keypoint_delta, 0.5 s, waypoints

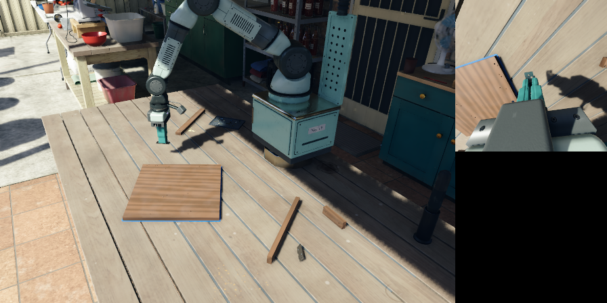R -246 648 1236, 0 100 0, 11 0 99, 7. Camera 729, 0 49 87, 100 0 0

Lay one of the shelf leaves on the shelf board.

R470531423502500505496500492
